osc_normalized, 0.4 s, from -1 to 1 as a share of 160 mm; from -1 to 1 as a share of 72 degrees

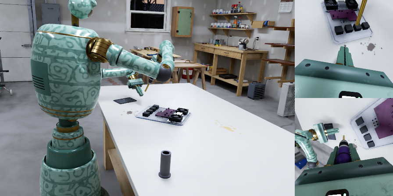R 501 -211 243, 2 48 -88, -7 -87 -48, 32. L 535 -80 83, -14 -74 -65, -98 18 1, 2. Base. Camera -716 -1223 557, 72 63 -28, 66 -75 4

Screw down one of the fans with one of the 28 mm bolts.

[0.022, 0.131, -0.108, 0.004, 0.000, 0.004, 1.00, -0.115, -0.097, 0.021, -0.071, 0.005, 0.069, 1.00, 0.000, 0.000, 0.000]
